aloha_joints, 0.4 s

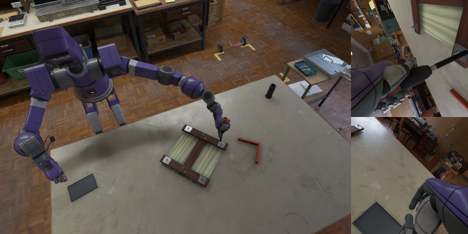R joints 70 37 -19 109 48 -93 11, 558 -211 173, 0 -1 -100, 94 34 -1, 4, tips 18 33 106, 18 61 108, 6 43 74, -10 40 66. L joints 89 63 -53 38 133 -26 -145, 655 679 184, 66 67 -33, -69 72 8, 0, tips 65 -96 79, 21 -30 71, 5 -26 64, -11 -25 56. Torso joints 375. Base. Camera 1136 202 1119, -58 19 -79, 37 93 -5
[1.556, 1.102, -0.923, 0.655, 2.324, -0.453, -2.530, 0.00, 0.065, -0.096, 0.079, 0.021, -0.030, 0.071, 0.005, -0.026, 0.064, -0.011, -0.025, 0.056, 1.224, 0.652, -0.330, 1.907, 0.835, -1.622, 0.198, 0.04, 0.018, 0.033, 0.106, 0.018, 0.061, 0.108, 0.006, 0.043, 0.074, -0.010, 0.040, 0.066, 0.375, 0.000, 0.000, 0.000]

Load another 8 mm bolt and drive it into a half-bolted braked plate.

[1.567, 1.096, -0.931, 0.644, 2.314, -0.461, -2.524, 0.00, 0.064, -0.096, 0.080, 0.021, -0.030, 0.069, 0.006, -0.029, 0.061, -0.012, -0.027, 0.053, 1.223, 0.652, -0.330, 1.908, 0.835, -1.622, 0.198, 0.04, 0.018, 0.033, 0.106, 0.018, 0.061, 0.108, 0.006, 0.044, 0.073, -0.010, 0.040, 0.066, 0.375, 0.000, 0.000, 0.000]
